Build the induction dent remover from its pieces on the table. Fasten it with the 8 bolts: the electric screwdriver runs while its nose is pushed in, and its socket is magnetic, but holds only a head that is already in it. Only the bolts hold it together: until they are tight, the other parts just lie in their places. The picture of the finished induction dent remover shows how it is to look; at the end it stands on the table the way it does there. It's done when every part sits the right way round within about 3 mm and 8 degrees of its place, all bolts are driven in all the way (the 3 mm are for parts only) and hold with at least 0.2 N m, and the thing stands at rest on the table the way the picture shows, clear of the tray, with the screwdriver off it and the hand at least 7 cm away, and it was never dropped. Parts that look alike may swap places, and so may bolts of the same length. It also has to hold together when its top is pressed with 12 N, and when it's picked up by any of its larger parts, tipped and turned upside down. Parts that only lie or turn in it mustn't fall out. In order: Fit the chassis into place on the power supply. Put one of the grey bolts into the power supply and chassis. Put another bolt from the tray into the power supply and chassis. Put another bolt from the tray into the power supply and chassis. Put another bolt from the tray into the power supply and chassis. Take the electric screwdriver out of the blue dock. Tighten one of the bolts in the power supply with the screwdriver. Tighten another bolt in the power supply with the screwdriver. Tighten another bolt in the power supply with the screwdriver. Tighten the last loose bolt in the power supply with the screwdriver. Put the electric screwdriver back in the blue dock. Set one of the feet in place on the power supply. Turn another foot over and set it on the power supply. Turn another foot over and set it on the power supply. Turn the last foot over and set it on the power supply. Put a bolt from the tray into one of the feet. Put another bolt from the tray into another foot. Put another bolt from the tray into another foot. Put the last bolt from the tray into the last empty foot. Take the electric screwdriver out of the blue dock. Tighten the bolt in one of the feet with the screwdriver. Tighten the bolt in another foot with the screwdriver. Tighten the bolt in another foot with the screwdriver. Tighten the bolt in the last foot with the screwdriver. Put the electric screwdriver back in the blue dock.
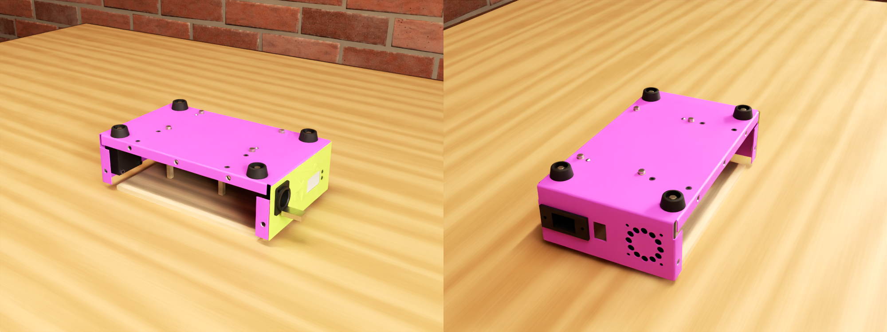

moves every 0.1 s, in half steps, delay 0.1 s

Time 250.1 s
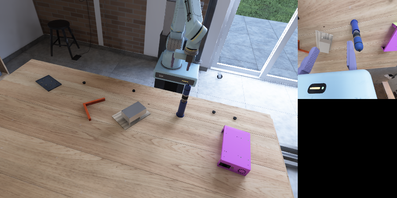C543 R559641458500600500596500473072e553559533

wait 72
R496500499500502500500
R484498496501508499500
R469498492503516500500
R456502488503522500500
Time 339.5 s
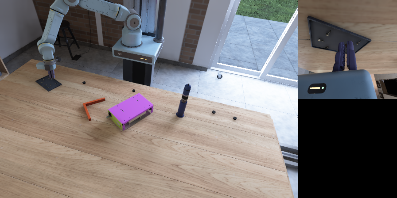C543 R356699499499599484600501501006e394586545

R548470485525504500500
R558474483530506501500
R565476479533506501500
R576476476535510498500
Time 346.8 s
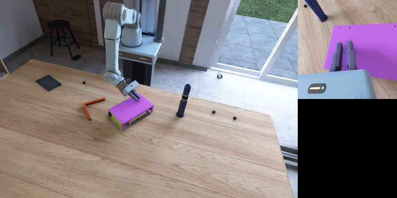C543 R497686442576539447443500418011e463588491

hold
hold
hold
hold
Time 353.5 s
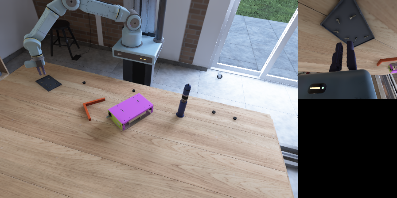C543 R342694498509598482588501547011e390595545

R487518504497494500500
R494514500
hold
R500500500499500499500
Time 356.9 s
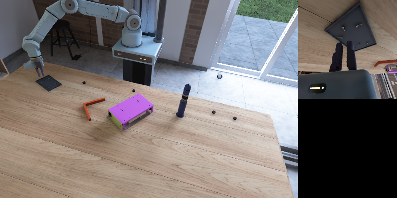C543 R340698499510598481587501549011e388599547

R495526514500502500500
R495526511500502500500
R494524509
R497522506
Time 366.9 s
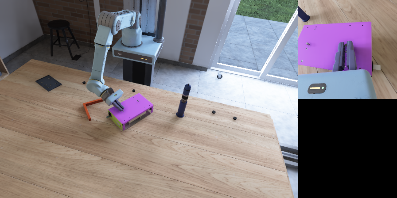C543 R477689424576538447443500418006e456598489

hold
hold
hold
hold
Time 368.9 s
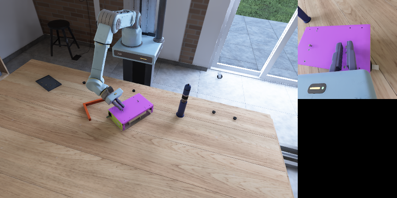C543 R477686424576538447443500418011e456597489

hold
hold
hold
hold
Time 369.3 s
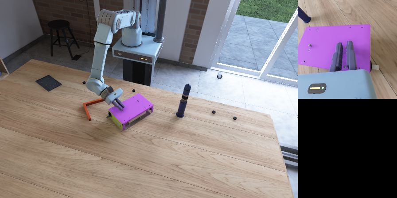C543 R477686424576538447443500418011e456597489

hold
hold
hold
hold
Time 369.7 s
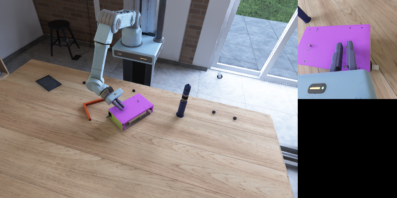C543 R477686424576538447443500418011e456597489

hold
hold
hold
hold
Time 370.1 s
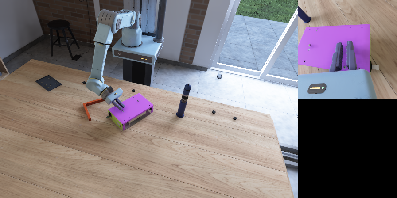C543 R477686424576538447443500418011e456597489

hold
hold
hold
hold
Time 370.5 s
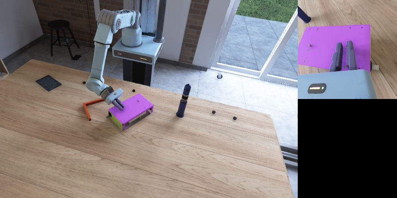C543 R477686424576538447443500418011e456597489

hold
hold
hold
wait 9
R494492503500496500500
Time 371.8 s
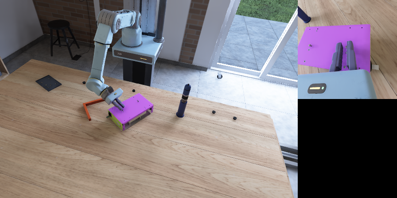C543 R477686424576538447443500418011e456597489

R487484507501492501500
R471480516501486501500
R458482523501480501500
R440486531501472504500
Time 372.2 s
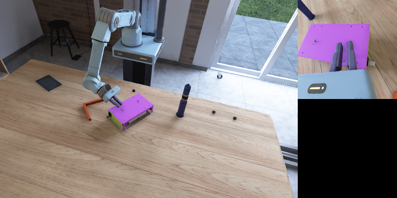C543 R472683427579539453449500414011e454595490

R431490537503468506500
R420492542504464507500
R410492547503460508500
R406496548503462511500
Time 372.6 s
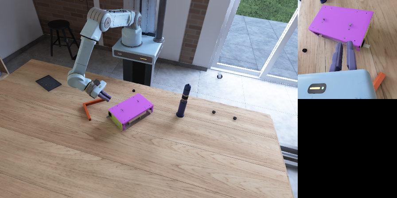C543 R456680435586544475472500404011e443597493

R406500548502462516500
R405500550502464518500
R403502551502466521500
R402504550500468523500
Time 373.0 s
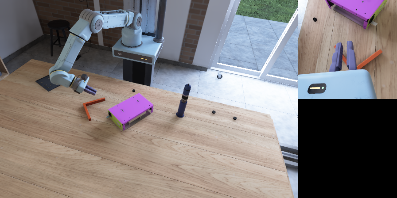C543 R435680446584555499499500400011e432601497

R402504547499470524500
R400504548496472527500
R402506547495474528500
R400508543493474530500e483500512
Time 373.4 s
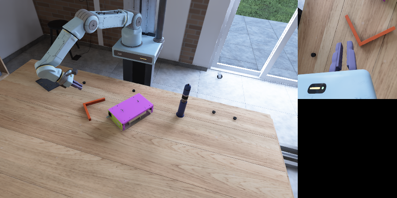C543 R414681456570570515520500402011e424603501

R399512544492476531500
R400512543489478534500
R399508541485480536500
R400510540484484537500
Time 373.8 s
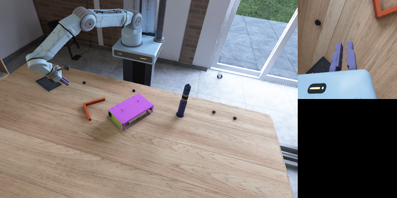C543 R392683466548585520537501407011e420602504

R396514541482486538500
R397516540481488540500
R400518537479488541500
R404518536479490541500
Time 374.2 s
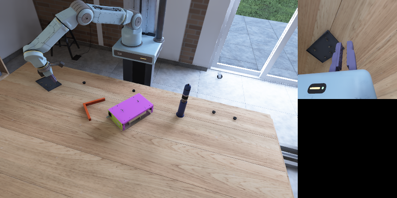C543 R367686476517598510548500412011e416594511

R417518531481494537500
R427520527481496534500
R437520522482496530500
R447522518485498524500
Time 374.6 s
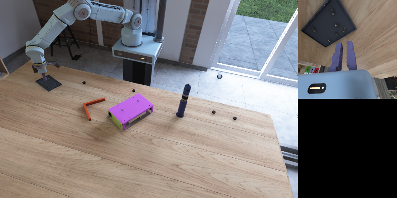C543 R350691482492600496551501414011e412591516

R461524512489500520500
R475524509492500514500
R486520506494500509500
R492512503
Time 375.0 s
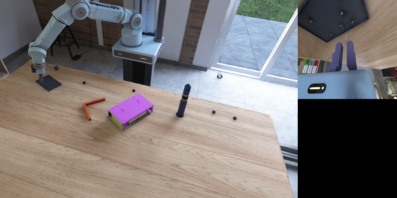C543 R344695484482598490552501414011e409592518

hold
hold
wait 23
R501502501
R506508503500498500500
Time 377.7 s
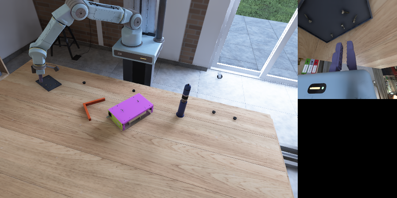C543 R344696484481598490551501414011e408593518

R511514505500496500500
R514520508500494500500
R513524510500494500500
R513526510500494500500
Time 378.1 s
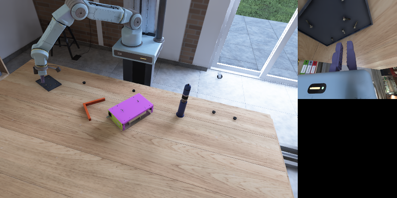C543 R346699485481598489554501416011e408593518

R511526505
R507524504500498500500
R503522503
R500516503
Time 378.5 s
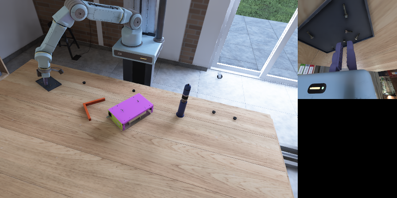C543 R348704486482598489556501417011e407595519

R501510501
hold
R500502500
hold
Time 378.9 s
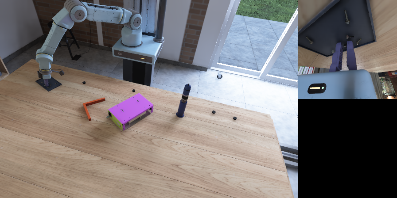C543 R348707487482598489556501417011e406597519

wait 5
R500502500500500500489
hold
hold
hold
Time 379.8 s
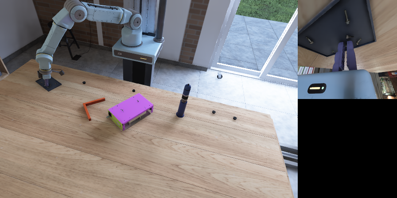C543 R348707487482598489556501417006e406597519

hold
hold
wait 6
R500496500
R500488500
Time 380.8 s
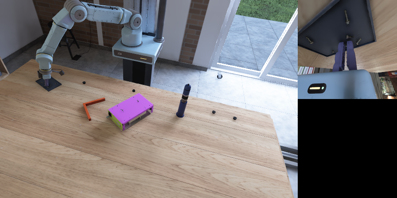C543 R348707487482598489556501417006e406597519

R503478497
R507470496501500499500
R515466493504500493500
R527468487508500489500
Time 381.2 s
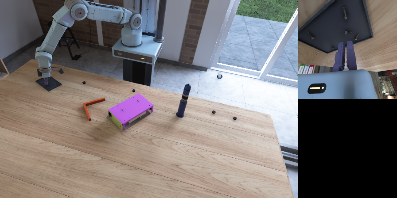C543 R349702486482598489556501417006e408593519

R541468481511502483500
R551472477514502480500e533494471
R558474475517502477500
R569474469517504474500
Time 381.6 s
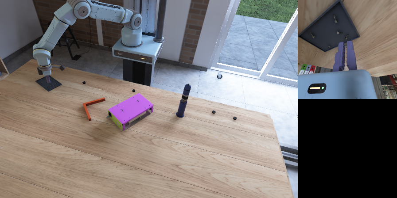C543 R357695483493600497556501417006e413590515

R576474465518506470500
R584474459519506469500
R588480457521506467500
R595480456519508466500
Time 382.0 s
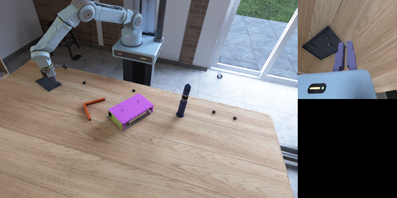C543 R376689474517598511552501415006e421593507

R598482453519512466500
R598486450518514467500
R597488449515514467500
R595486450514514469500
